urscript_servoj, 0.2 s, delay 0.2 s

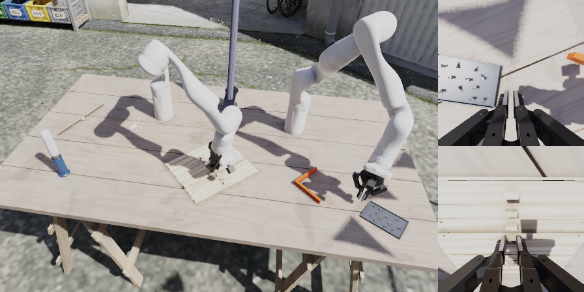R joints 22 59 -42 78 35 72 155, 418 1 49, -19 -18 -97, 70 -72 0, 17. L joints -32 40 10 103 -31 37 86, 477 577 60, 18 -12 -98, -38 -92 4, 8. Camera 1323 159 1017, -72 -12 -68, -16 99 0
servoj([0.3763, 1.0344, -0.7409, 1.3614, 0.6110, 1.2646, 2.7104]) # right
rq_move(205) # right
servoj([-0.5618, 0.6914, 0.1658, 1.8029, -0.5401, 0.6541, 1.5078]) # left
rq_move(232) # left

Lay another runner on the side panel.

rq_move(255) # right
servoj([-0.7173, 0.7933, 0.1176, 1.5799, -0.4873, 0.7718, 1.6821]) # left
rq_move(229) # left
